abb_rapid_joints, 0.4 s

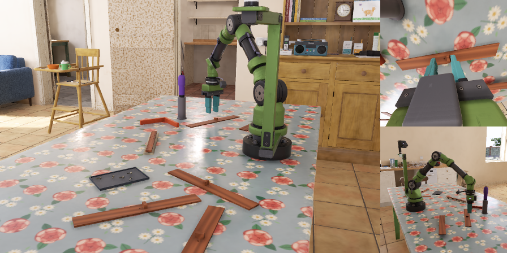R joints 43 39 -8 90 -10 61 -40, 312 -358 54, 0 1 -100, -50 -86 0, 36. Camera -163 1224 426, 33 -90 -27, -94 -35 0
MoveAbsJ [43.5,38.8,-7.9,89.6,-10.3,61.2,-39.8], vmax, fine, tool0;
g_MoveTo 35.7;

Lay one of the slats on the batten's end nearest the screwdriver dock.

MoveAbsJ [45.4,40.1,-7.5,93.5,-7.9,54.9,-40.1], vmax, fine, tool0;
